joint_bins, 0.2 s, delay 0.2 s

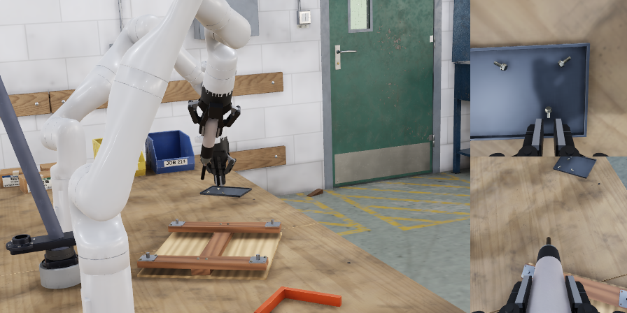R joints 8 27 -43 92 -11 43 35, 411 107 300, 0 58 -82, 95 -25 -18, 32. L joints -30 52 -7 79 8 48 158, 577 592 39, 3 2 -100, -68 73 -1, 10. Camera -75 -1509 584, 31 93 -21, 94 -33 -5

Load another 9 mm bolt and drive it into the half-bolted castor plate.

128 128 128 128 128 128 128 0 128 130 128 128 128 127 128 29
